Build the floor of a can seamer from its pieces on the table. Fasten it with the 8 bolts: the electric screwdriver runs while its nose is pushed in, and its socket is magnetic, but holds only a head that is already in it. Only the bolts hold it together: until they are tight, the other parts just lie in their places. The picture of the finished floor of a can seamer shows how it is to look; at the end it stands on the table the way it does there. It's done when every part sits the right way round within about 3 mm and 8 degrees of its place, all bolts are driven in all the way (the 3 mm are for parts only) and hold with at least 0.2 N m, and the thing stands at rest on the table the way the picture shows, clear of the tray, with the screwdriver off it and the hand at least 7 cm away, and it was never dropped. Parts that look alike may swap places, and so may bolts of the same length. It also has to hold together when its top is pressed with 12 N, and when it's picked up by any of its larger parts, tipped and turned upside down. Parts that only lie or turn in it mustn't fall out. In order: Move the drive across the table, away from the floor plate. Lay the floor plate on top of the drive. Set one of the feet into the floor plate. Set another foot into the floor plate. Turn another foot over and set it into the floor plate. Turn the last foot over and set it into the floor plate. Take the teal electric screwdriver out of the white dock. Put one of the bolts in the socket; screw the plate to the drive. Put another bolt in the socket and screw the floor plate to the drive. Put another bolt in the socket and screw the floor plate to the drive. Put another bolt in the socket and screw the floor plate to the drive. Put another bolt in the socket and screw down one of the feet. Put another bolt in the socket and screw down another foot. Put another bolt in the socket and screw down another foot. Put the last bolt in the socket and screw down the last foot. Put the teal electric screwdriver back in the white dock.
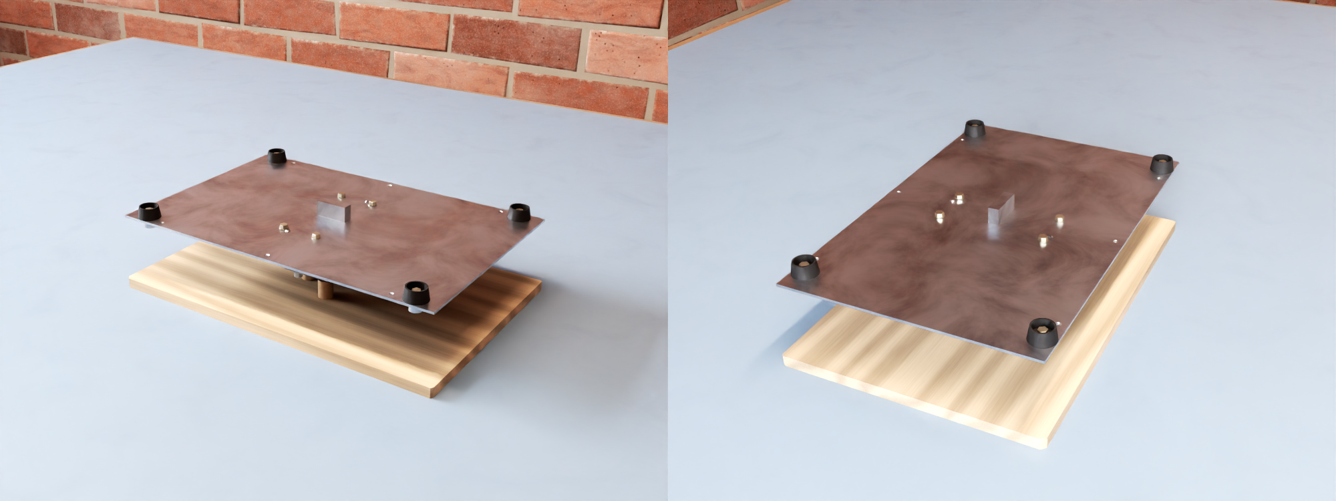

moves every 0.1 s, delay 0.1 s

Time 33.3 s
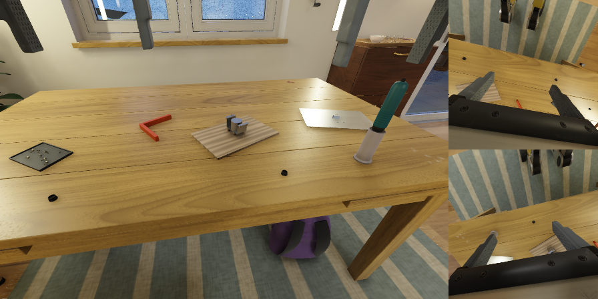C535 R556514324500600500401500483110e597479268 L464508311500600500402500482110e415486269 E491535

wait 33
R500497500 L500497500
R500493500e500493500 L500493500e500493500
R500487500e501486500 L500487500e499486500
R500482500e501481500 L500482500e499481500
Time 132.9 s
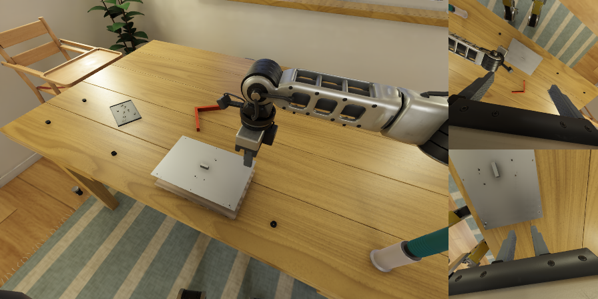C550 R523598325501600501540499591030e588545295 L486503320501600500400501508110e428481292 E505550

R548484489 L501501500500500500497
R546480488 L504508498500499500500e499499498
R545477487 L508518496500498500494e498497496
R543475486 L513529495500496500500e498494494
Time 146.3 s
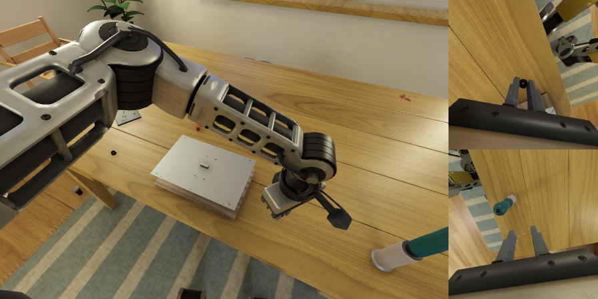C550 R611565281500600500540500591030e630525213 L535613295500600500410500456016e469530309 E505550

L498493506
L495489515
L491492529
L488495541
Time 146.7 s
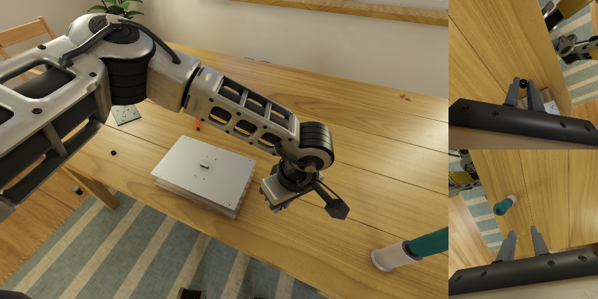C550 R611565281500600500540500591030e630525213 L533610302500600500410500456016e466528310 E505550

L486496546
L485496547
L486496547
L486497546e492499501
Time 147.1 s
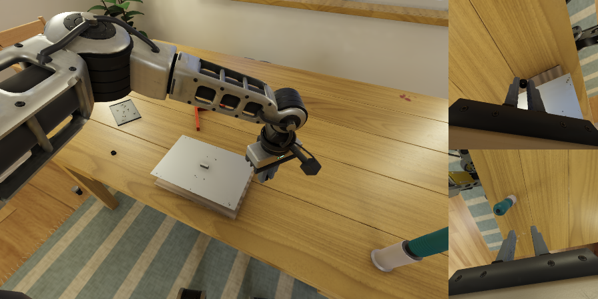C550 R611565281500600500540500591030e630525213 L526608322500600500410500456016e459529311 E505550

Re500500501 L486499543
L488503535
L492509522
L496509512
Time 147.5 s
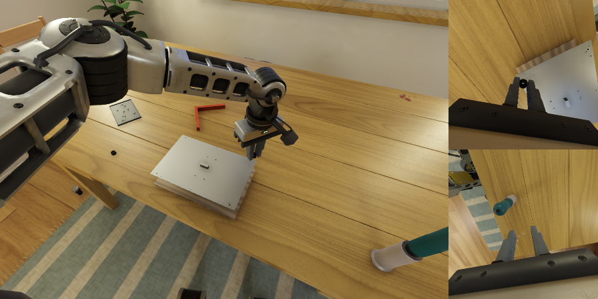C550 R611565281500600500540500591030e630525213 L521609337500600500410500456016e457531311 E505550

L499506505
L500502501
hold
hold
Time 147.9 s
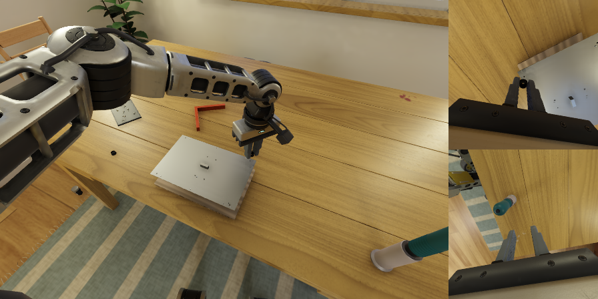C550 R611565281500600500540500591030e630525213 L521611338500600500410500456016e458532311 E505550

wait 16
L500501500
L500506499
L500511499
L499512499
L499510500
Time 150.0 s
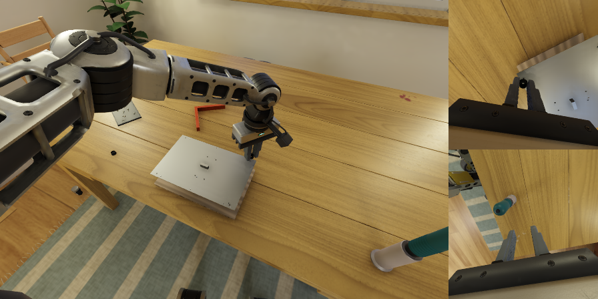C550 R611565281500600500540500591030e630525213 L521614338500600500410500456016e458534311 E505550

L500507500
L500505500
L500504500
L500503500500500500506
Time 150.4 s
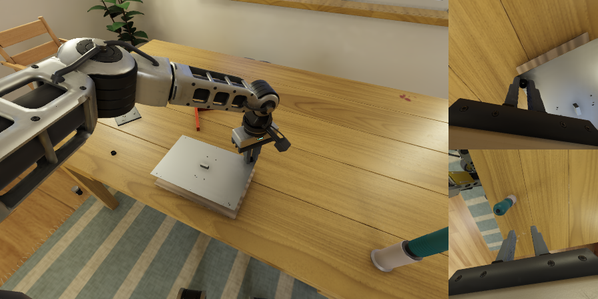C550 R611565281500600500540500591030e630525213 L520617338500600500410500456016e458536311 E505550

hold
L500500500500500500515
L500500500500500500503
hold
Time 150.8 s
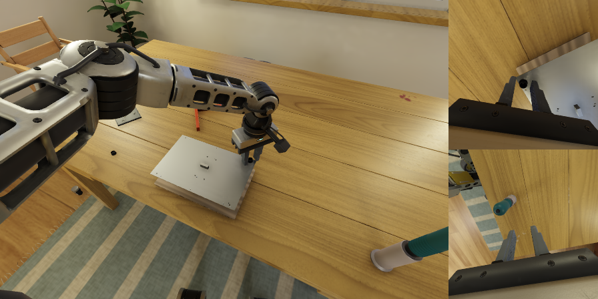C550 R611565281500600500540500591030e630525213 L520617338500600500410500456028e459536311 E505550

hold
L500499500500500500508
L500498500
L500497500
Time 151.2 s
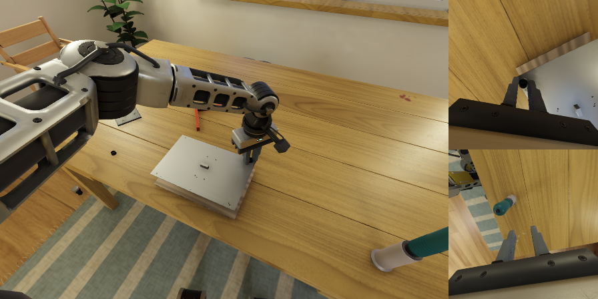C550 R611565281500600500540500591030e630525213 L520617338500600500410500456027e459536311 E505550

L500497500
hold
hold
hold
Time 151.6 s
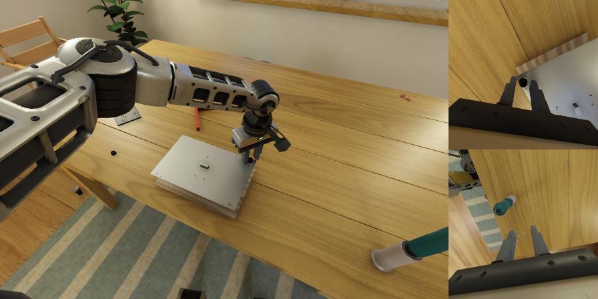C550 R611565281500600500540500591030e630525213 L520616338500600500410500456027e458535311 E505550

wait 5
Le495509499
hold
hold
hold
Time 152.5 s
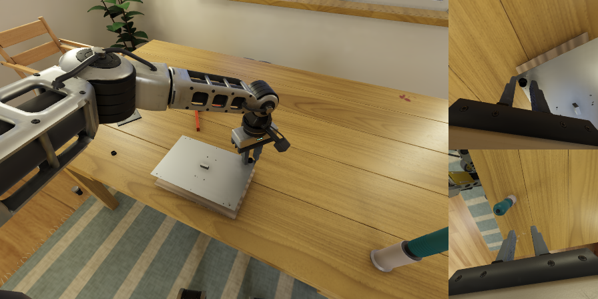C550 R611566281500600500540500591030e630525213 L520617338500600500410500456027e457538311 E505550

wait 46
L499497500
L498490500
L491485502500498500500
L474488505500491500500
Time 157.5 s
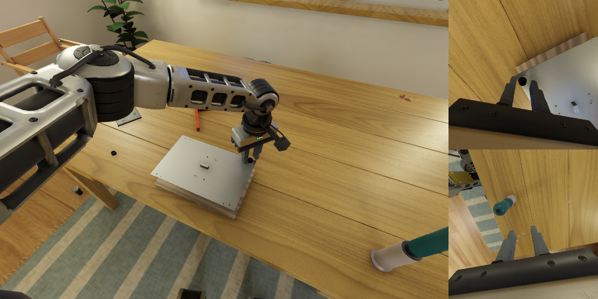C550 R611566281500600500540500591030e630525213 L520614338500600500410500456027e455536311 E505550

L460493508500485500500
L455497508500482500500
L455500507500482500500
L452501506500482500500
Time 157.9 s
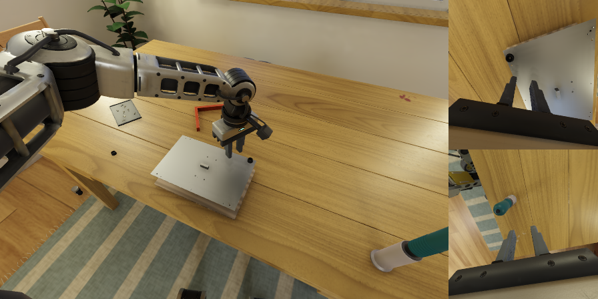C550 R611566281500600500540500591030e630525213 L503611341500600500422500437027e438533312 E505550

L450501506500482500504
L450501507500482500500
L451500507500482500500
L451499508500482500497
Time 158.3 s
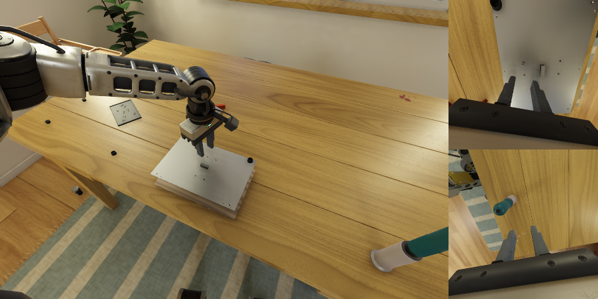C550 R611566281500600500540500591030e630525213 L481611343500600501442501418031e421531308 E505550

L451500509499482500500e470495487
Re500501501 L451501509499482500500
L451502508500482501500e473498486
L451502507500482501500
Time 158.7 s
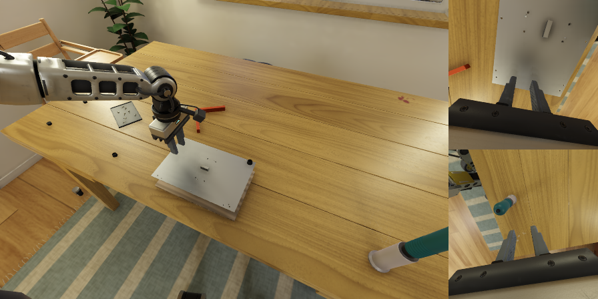C550 R611566281500600500540500591030e630527213 L460612347500600500466501406028e408531301 E505550

L452497508500482500500
L451500506500482500505
L451501506500482500500
L450499508500481500500
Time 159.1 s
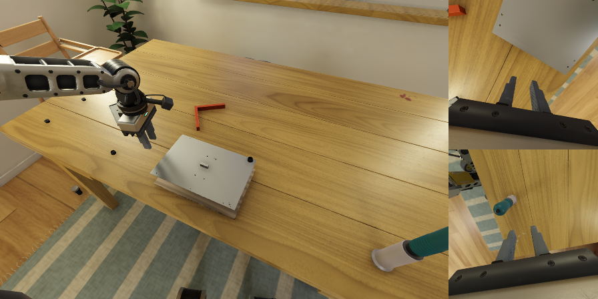C550 R611565281500600500540500591030e630526213 L439611349500600501493501400028e398529294 E505550

L451500509500481500503e488498489
Re500497500 L453506509500481501500
L456513509500482501500
L461520509500482500500
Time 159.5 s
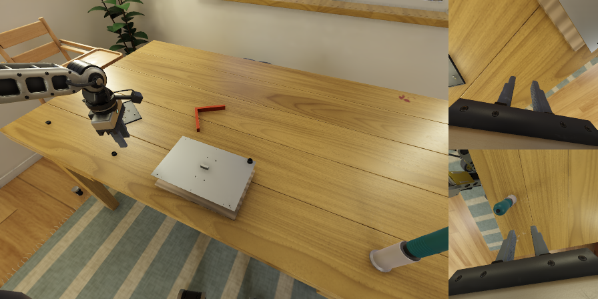C550 R611566281500600500540500591030e630526213 L417614353500600500522500402031e394532290 E505550

L468520508500484500500
L476519505500488501500
L485513503501492501500
L494506501
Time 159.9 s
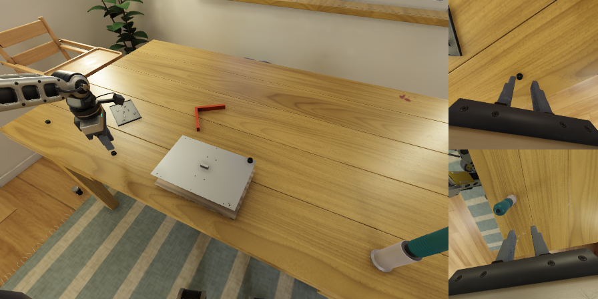C550 R611566281500600500540500591030e630526213 L405621356500600500542500409031e395536291 E505550

L499502500
hold
hold
hold
hold
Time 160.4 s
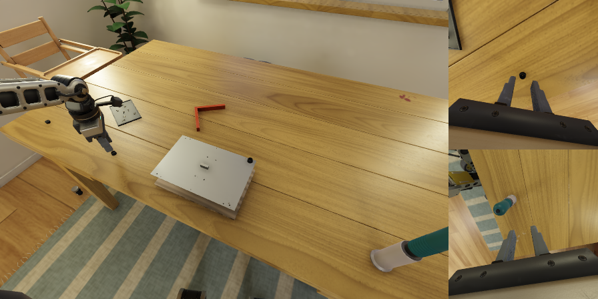C550 R611566281500600500540500591030e630526213 L404622356499600501544501410031e395537291 E505550

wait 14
L500502500
L499508501499500499500
L498515501
L499518500
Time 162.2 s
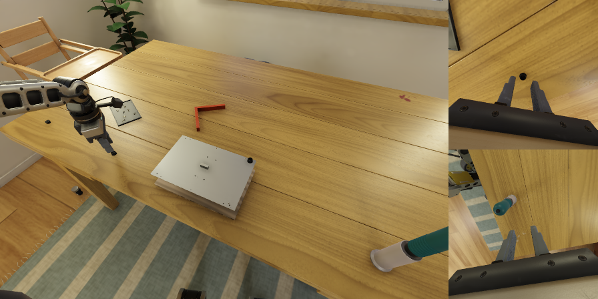C550 R611566281500600500540500591030e630526213 L403626356500600500544500410031e396539292 E505550

L499516500
L499513500
L500510500
L500507500
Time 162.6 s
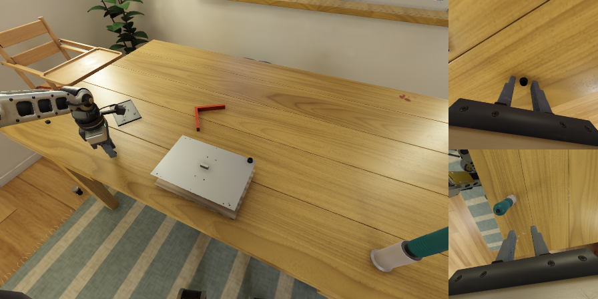C550 R611566281500600500540500591030e630526213 L403632356500600500544500410031e398542293 E505550

L500504500500500500487
L500502500
L500501500
hold
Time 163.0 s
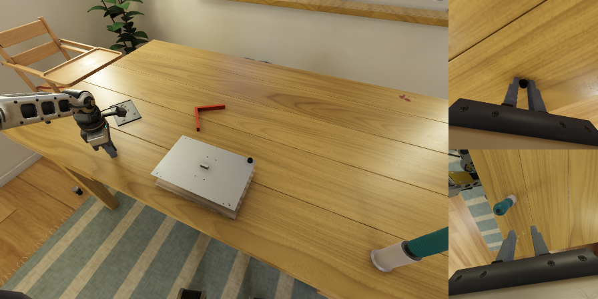C550 R611566281500600500540500591030e630526213 L403633356500600500544500410018e399543293 E505550

L500501500500500500482
hold
hold
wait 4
Le498510495
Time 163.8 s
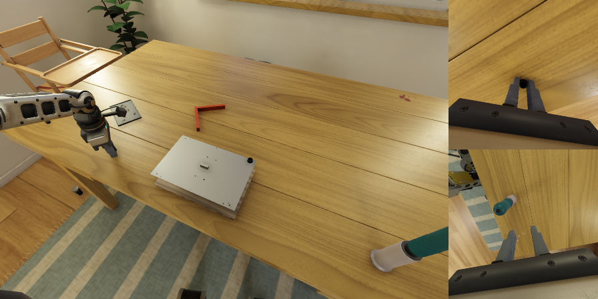C550 R611566281500600500540500591030e630526213 L403633356500600500544500410016e399543293 E505550

hold
hold
hold
hold
hold
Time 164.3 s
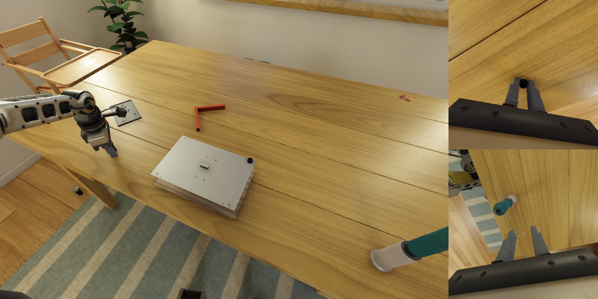C550 R611566281500600500540500591030e630526213 L403633356500600500544500410016e398546292 E505550

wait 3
L500500500
L499492499
L499480499
L500467500
L502461501
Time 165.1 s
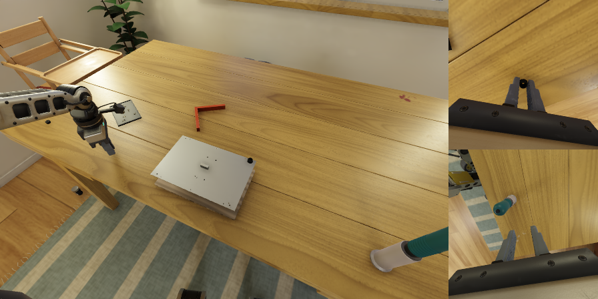C550 R611566281500600500541500591030e630526213 L403625356500600500544500410016e395541290 E505550

L501465501
L500474500
L500486500
L500495500
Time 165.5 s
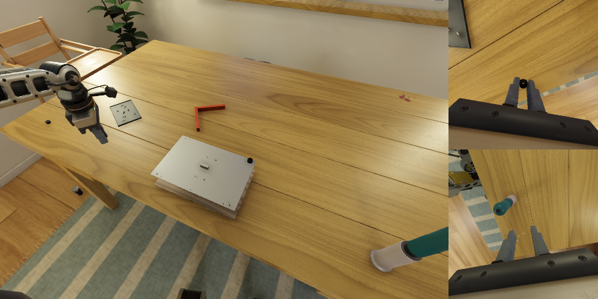C550 R611566281500600500540500591030e630526213 L403613356500600500544500410016e392536288 E505550

hold
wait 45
L502497499
L507491497
L515489492
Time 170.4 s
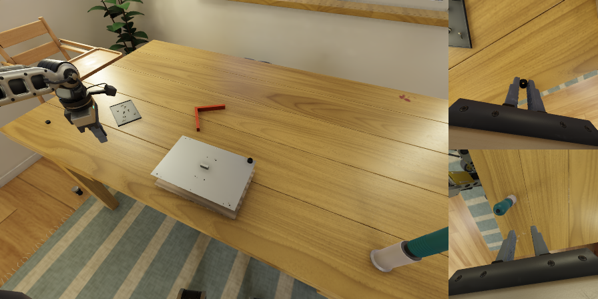C550 R611566281500600500540500591030e630526213 L404612355500600500544500410016e392536287 E505550

L527492485
L535496478
L540498475
L541498474
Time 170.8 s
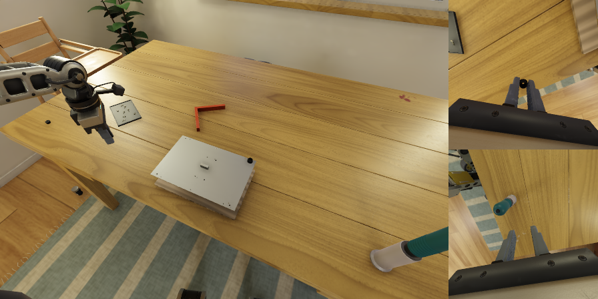C550 R611566281500600500540500591030e630526213 L417609348500600500544500410016e389534284 E505550

L541498474e500495500
Re500501501 L542498474
L544500474
L543501473e507500508
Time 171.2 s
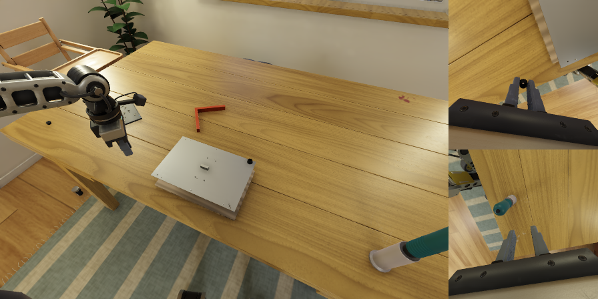C550 R611566281500600500540500591030e630526213 L433609339500600500544500410016e389534285 E505550

Re500499501 L540499473
L532503477
L519509486500500500500
L510509494
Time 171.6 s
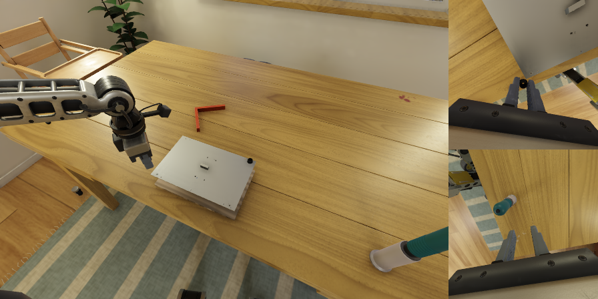C550 R611566281500600500540500591030e630526213 L451610327500600500544500410016e393535289 E505550

L503506498
hold
hold
hold
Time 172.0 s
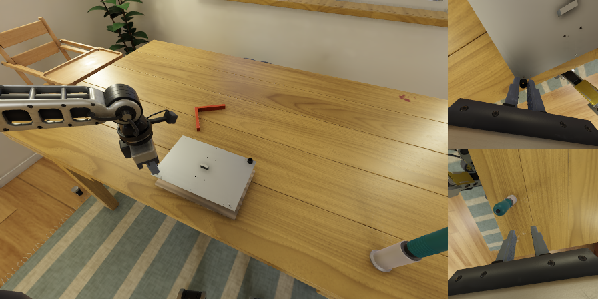C550 R611566281500600500540500591030e630526213 L452612326500600500544500410016e393536289 E505550

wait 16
L500502500
L501507500
L501511499
L500511499
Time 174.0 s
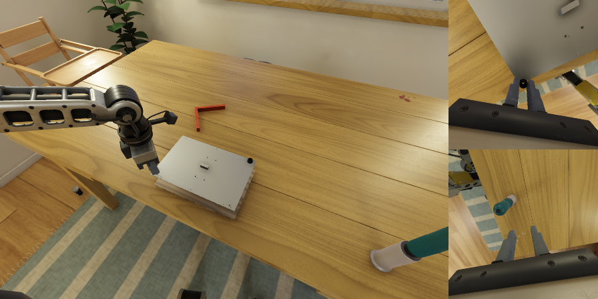C550 R611566281500600500540500591030e630526213 L452614326500600500544500410016e394537290 E505550

L499509499
L500506500
L500504500
L500503500
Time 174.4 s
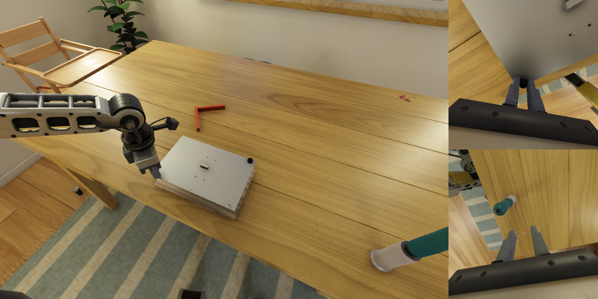C550 R611566281500600500540500591030e630526213 L452617326500600500544500410016e394538290 E505550

L500502500500500500507
L500501500
L500501500500500500515
L500500500500500500503
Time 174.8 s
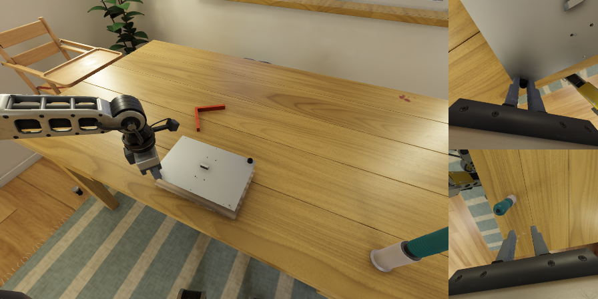C550 R611566281500600500540500591030e630526213 L452618326500600500544500410029e394538290 E505550

L500499500500500500496
L500497500
L500497500
L500498500
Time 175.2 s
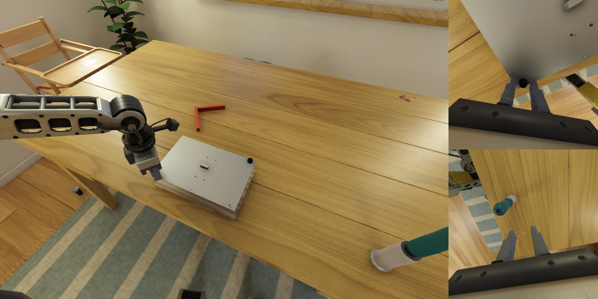C550 R611566281500600500540500591030e630526213 L452618326500600500543500410027e394538290 E505550

hold
hold
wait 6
Le497520493
hold
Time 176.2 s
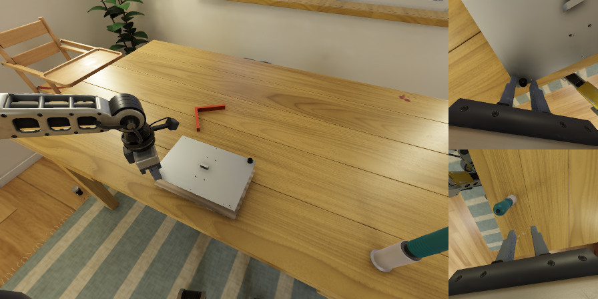C550 R611566281500600500540500591030e630527213 L452617326500600500543500410027e394541289 E505550

hold
hold
hold
hold
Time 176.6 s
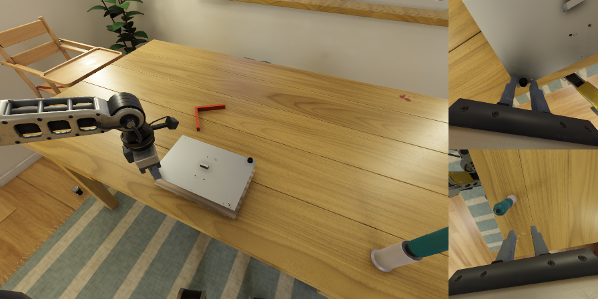C550 R611565281500600500540500591030e630526213 L452617326500600500544500410027e393542288 E505550

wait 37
L500497500
L499490500
L498481500
L496472498
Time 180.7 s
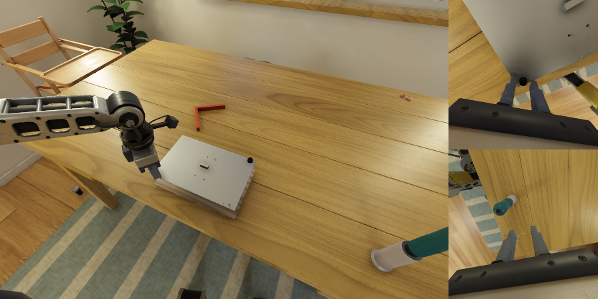C550 R611565281500600500540500591030e630526213 L452614326500600500544500410027e393541287 E505550

L493464497
L492459495
L492456495
L492456495
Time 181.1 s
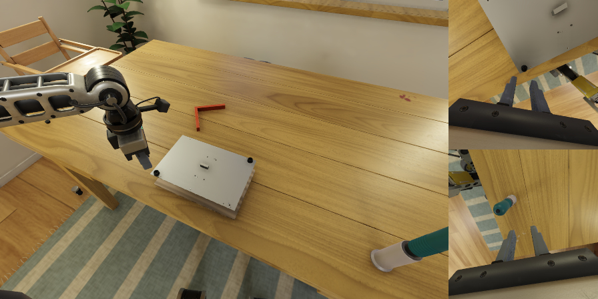C550 R611565281500600500540500591030e630526213 L449598324500600500543500410027e388534284 E505550

L491455494
L489454493
L489454492e493482491
Re500497500 L491456492
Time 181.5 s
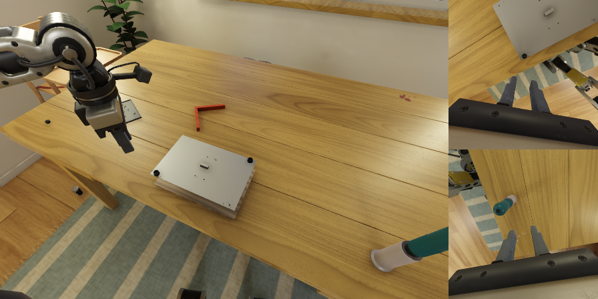C550 R611565281500600500540500591030e630526213 L445580322500600500544500410027e386529281 E505550

L493464493
L495481495
L497494498
hold
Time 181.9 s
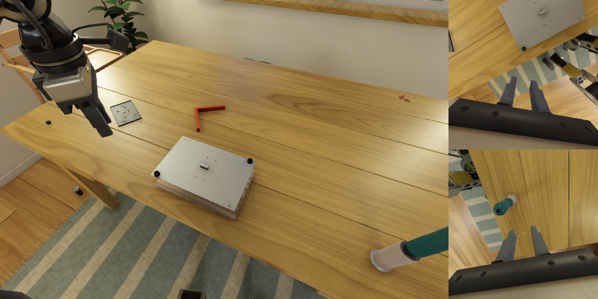C550 R611566281500600500540500591030e630527213 L442566319500600500543500410027e384526278 E505550

hold
hold
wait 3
R500500501 L499500500 B500500503
R498500504500499500500 L497500498500499500500 B499500510
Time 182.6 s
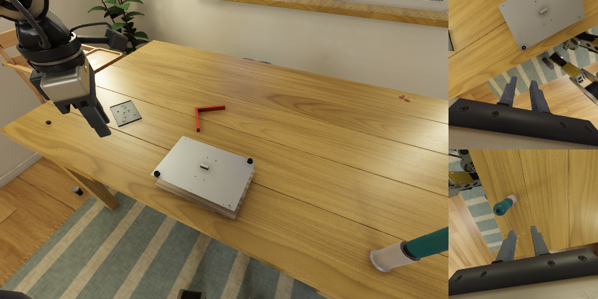C550 R611566281500600500540500591030e630527213 L442566319500600500543500410027e384526278 E505550

R495500508500498500500 L492500496500498500500 B498500520
R493500512500497500500 L489500493500497500500 B498500529
R492500514500496500500 L487500492500496500500 B497500537
R492500514500496500500 L487500492500496500500 B496500544
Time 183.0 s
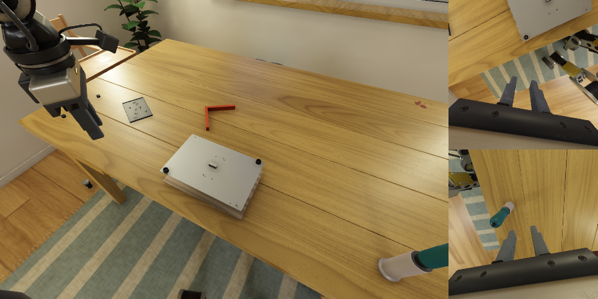C550 R609567286500600500536500593030e631527219 L438566316500600500547500412027e381526273 E505550

R492500513500497500500 L488500492500497500500 B496500551
R491500512500497500500 L489500492500497500500 B496500558
R492500512500497500500 L490500493500497500500 B495499565
R493500511500497500500 L490500493500497500500 B494499570
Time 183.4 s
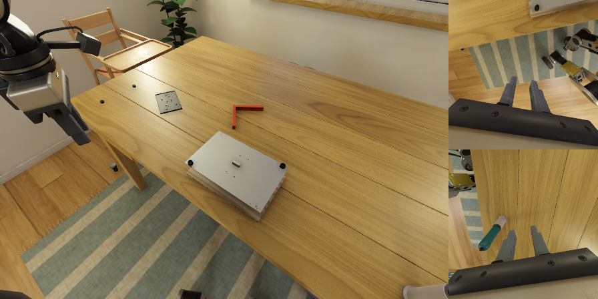C550 R605566291500600500532500595030e632527226 L433566312500600500552500414027e378526267 E505550

R493500509500497500500 L491499493500497500500 B494500574
R494500508 L493500494500497500500 B494500577
R495500507500498499500 L494500496 B494500579
R497500504 L496500497500499500500 B493499581
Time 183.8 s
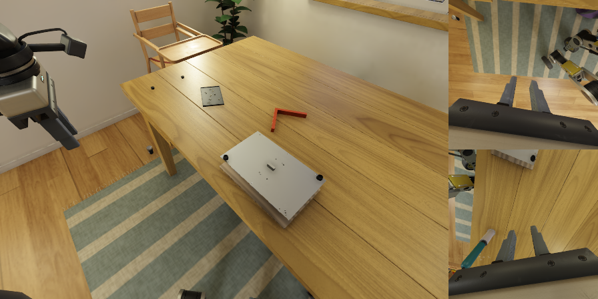C550 R603567295500600500528500596030e632527231 L430566310500600500555500416027e377526263 E505550

R498500503500499500500 L497500497 B493499582
R498500502 L498500498500499500500 B493499582
B494500580
R500500499 L501500501 B494500577
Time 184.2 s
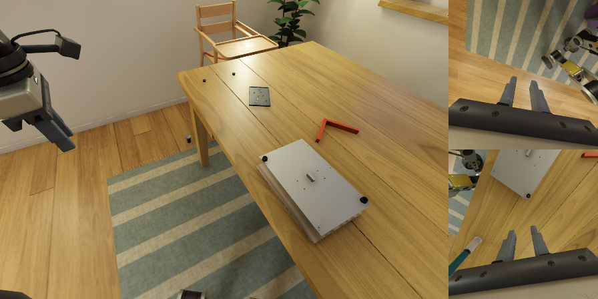C550 R602567296500600499528501596030e632528233 L429566309500600500556500417027e376527261 E505550

R502500497 L502500502500501500500 B494500574
R504500495501501500500 L504500503 B494499570
R505500494501502500500 L506500504500502501500 B495499565
R506500493500502500500 L507500505500502501500 B496500559
